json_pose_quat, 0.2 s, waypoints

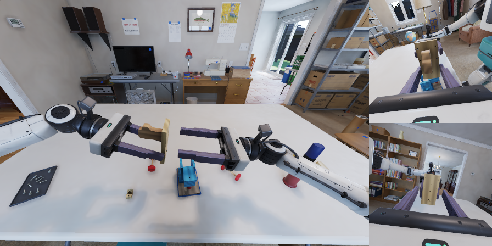R 429 3 253, 3 99 12, 100 -4 7, 79. L 433 70 227, -1 -93 -38, -100 4 -7, 59. Base. Camera 159 0 490, 84 0 -54, 0 -100 0
{"right": {"position": [0.429, 0.003, 0.253], "rotation": [0.504, -0.458, -0.478, -0.555], "gripper": 0.079}, "left": {"position": [0.433, 0.070, 0.227], "rotation": [0.382, 0.562, -0.611, 0.406], "gripper": 0.059}, "base": [0.000, 0.000, 0.000]}

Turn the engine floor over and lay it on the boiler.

{"right": {"position": [0.429, 0.012, 0.253], "rotation": [0.505, -0.458, -0.475, -0.556]}, "left": {"position": [0.433, 0.069, 0.229], "rotation": [0.384, 0.561, -0.609, 0.408], "gripper": 0.049}}
